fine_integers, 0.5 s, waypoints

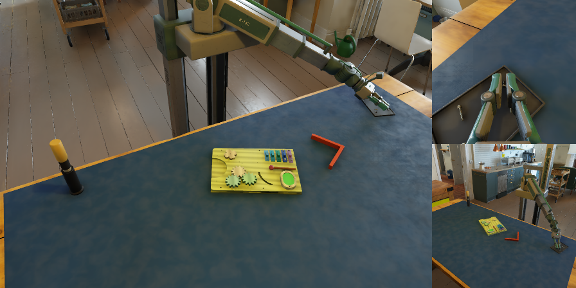R 611 589 31, 74 47 -47, 53 -85 0, 7. Base. Camera 1313 -603 872, -66 33 -67, 45 89 0
61113,58858,3053,-23804,-6807,-14194,652,0,0,0

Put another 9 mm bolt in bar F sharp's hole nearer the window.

63349,40598,5713,-28642,-3452,-10264,706,0,-1,0
